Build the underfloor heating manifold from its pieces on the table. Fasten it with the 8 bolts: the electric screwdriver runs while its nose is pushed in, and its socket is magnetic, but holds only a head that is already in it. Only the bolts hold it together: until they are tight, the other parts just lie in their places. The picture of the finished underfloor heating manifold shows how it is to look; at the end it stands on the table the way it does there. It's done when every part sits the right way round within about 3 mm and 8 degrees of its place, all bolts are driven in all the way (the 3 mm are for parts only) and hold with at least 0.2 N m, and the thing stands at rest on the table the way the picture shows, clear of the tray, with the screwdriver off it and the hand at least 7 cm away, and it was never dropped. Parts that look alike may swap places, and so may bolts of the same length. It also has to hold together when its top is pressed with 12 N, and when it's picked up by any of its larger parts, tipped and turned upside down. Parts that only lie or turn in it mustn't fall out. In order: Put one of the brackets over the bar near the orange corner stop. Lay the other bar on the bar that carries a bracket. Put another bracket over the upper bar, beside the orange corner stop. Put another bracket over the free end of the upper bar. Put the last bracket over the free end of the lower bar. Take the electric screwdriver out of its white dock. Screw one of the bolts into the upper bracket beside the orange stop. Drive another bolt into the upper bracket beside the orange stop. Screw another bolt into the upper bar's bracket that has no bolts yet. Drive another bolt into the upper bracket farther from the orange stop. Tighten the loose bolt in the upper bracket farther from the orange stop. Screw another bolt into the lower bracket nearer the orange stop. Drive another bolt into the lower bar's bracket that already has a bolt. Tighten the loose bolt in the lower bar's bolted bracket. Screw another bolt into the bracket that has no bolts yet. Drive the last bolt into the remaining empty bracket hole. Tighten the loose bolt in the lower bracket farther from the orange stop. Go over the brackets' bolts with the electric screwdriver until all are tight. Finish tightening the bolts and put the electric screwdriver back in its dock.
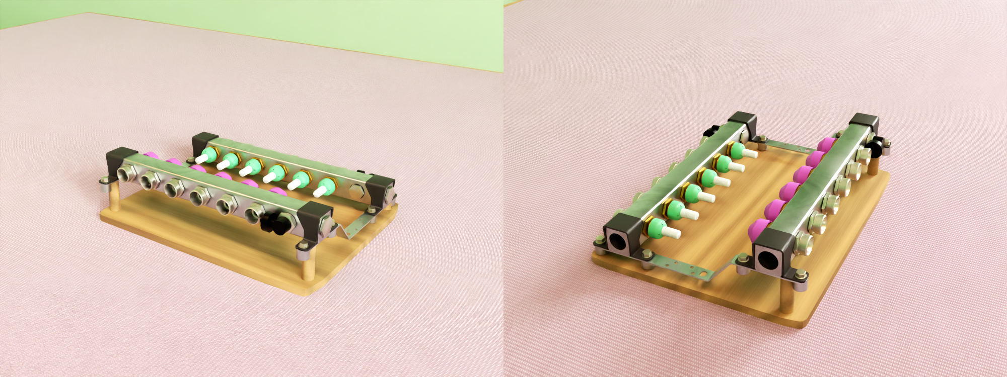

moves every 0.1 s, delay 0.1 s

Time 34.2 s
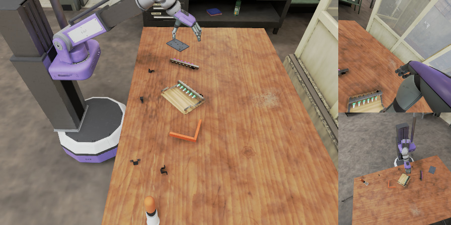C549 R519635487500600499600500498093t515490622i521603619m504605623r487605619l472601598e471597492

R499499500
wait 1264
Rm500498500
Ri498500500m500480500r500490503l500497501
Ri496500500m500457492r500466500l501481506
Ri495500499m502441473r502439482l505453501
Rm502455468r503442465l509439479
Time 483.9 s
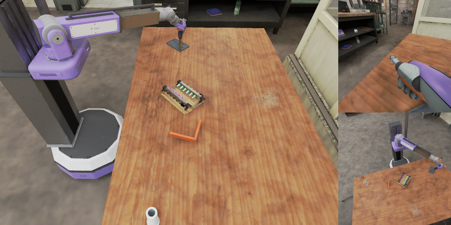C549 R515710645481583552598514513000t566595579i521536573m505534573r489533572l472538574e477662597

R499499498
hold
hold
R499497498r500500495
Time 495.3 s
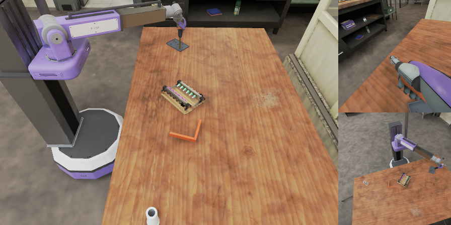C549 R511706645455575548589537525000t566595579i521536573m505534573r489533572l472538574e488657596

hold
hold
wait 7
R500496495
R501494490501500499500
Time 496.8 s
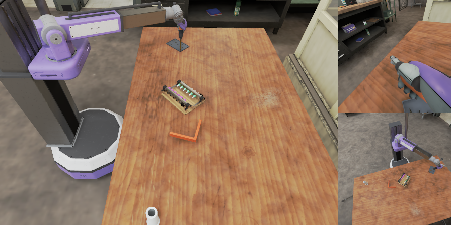C549 R513702637458573553591534526000t566595579i521536573m505534573r489533572l472538574e488655584

R509478449509503498500
R507477446509503498500
R507477446508503498500
R507478446508503498500
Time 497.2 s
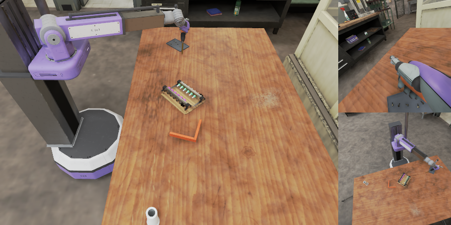C549 R518692613463566565593527526000t566595579i521536573m505534573r489533572l472538574e487652561

R507480447508503497500
R507481446508503497500
R506480447509503498500
R505479446509503498500
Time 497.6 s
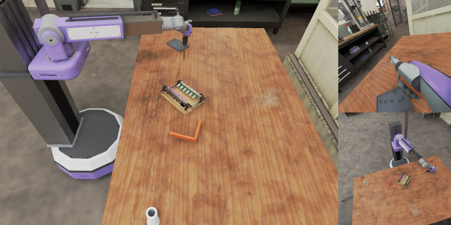C549 R521685595467559574594521525000t566595580i521536573m505534573r489533572l472538574e486650539

R504480447508503498500
R505481446508503498500
R504482447508503498500
R503483448508503498500
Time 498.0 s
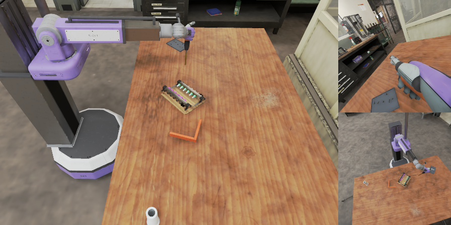C549 R524677571473549583596515523000t566595580i521536573m505534572r489533572l472538574e485649518

R502483447508503498500
R503483447508502498500
R502483447508502498500
R502484446508503498500
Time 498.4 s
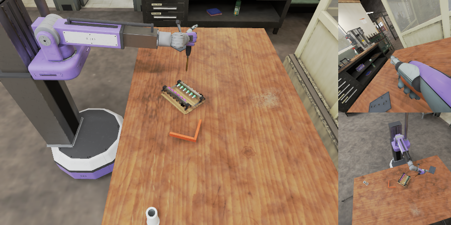C549 R525670550478539589597510520000t566595580i521536573m505534572r489533572l472538574e484649499

R501485445508503498500
R502484445508503498500
R501484445508502498500
R499485444508502498500
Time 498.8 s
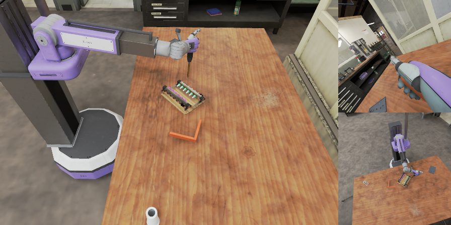C549 R526664530482529594598505517000t566595580i521535573m505534572r489533572l472538574e483650479

R498487445508503498500
R499488447508503498500
R499488446508502498500
R499489445508502498500
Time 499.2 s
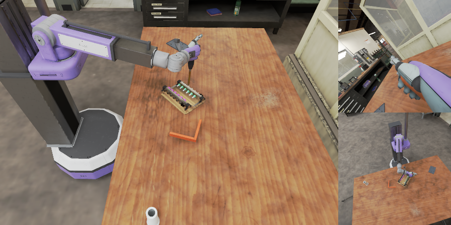C549 R527658505487517598599500513000t566595580i521535573m505534572r489533572l472538574e482651460

R499489445508503498500
R499489446508503498500
R499488446508503498500
R499488447508502498500
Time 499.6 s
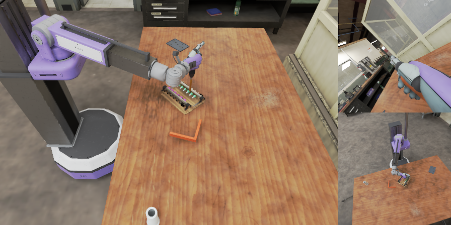C549 R527655485491507599600497509000t566595580i521535573m505534572r489533572l472538574e481654441

R498491453507502498500
R498496461506502498500
R498502476
R499506490
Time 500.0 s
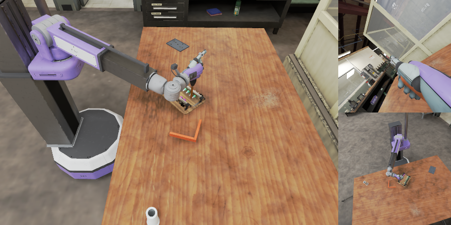C549 R527652467494497600600494505000t566595580i521535573m505534572r489533572l472538574e481657428

R499506499500500500500
R499502501
hold
hold
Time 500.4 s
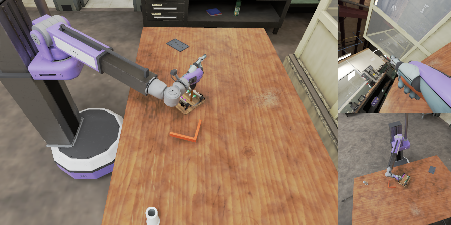C549 R527654466494496600600494505000t566595580i521535573m505534572r489533572l472538574e481658427

hold
hold
hold
hold
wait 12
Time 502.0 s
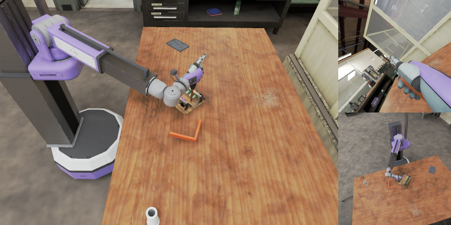C549 R527654466494496600600494505000t566595580i521535573m505534572r489533572l472538574e481658428

hold
hold
hold
hold
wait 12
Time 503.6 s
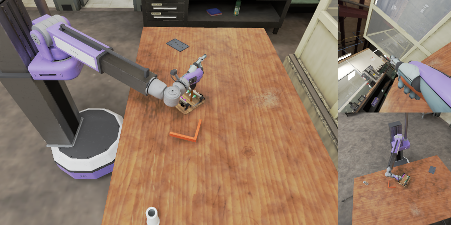C549 R527654466494496600600494505000t566595580i521535573m505534572r489533572l472538574e481658428

hold
hold
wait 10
R498502501
R498506502
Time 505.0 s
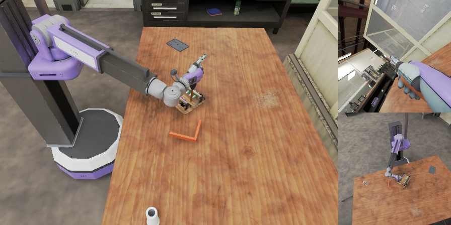C549 R527654466494496600600494505000t566595580i521535573m505534572r489533572l472538574e481659428

R499509502
R499510501
R499510500
R499508500
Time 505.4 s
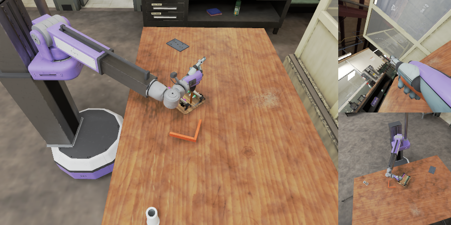C549 R527659467494496600600494505000t566595580i521535573m505534572r489533572l472538574e481663428

hold
R499500500
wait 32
R499499500
R499500500
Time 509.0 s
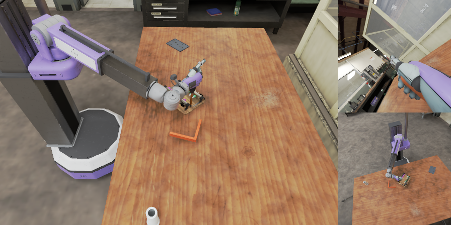C549 R527661466494496600600494505000t566595580i521535573m505534572r489533572l472538574e481664428

R499501500
hold
R499500500
R499500500
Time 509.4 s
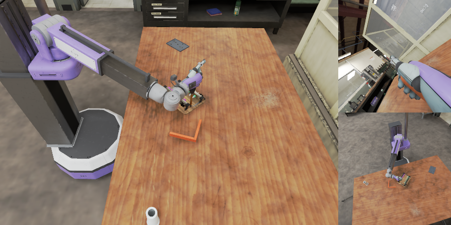C549 R527661466494496600600494505000t566595580i521535573m505534572r489533572l472538574e481665428

R499500500
R498500501
R498500501
R499501500
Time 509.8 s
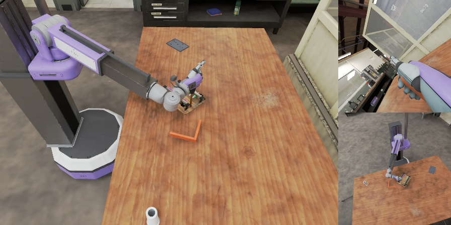C549 R527662466494496600600494505000t566595580i521535573m505534572r489533572l472538574e481665428

hold
R499498500
hold
hold
hold
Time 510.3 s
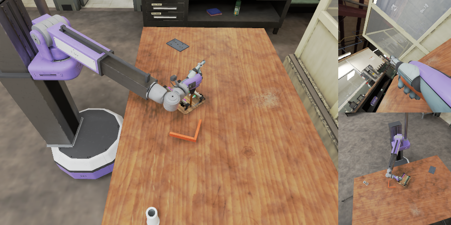C549 R527662466494496600600494505000t566595580i521535573m505534572r489533572l472538574e481665428

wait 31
R499498500
hold
hold
hold
R499499501
R499500500
hold
hold
hold
Rm500500494
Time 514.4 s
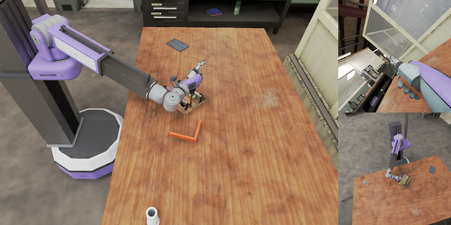C549 R527662466494496600600494505000t566595580i521535573m505534572r489533572l472538574e481665428

hold
hold
Rm501500493
hold
Rr500500495
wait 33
R499499500500500500500
R499500500501500500500
R499502501
R500503501501500500500
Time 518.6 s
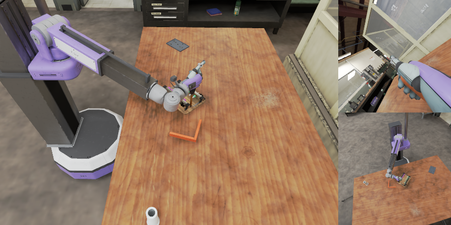C549 R527662466494495600600493505000t566594580i521535573m505533572r489532572l472538574e481666428

R500504501r500500495
hold
hold
R500502500
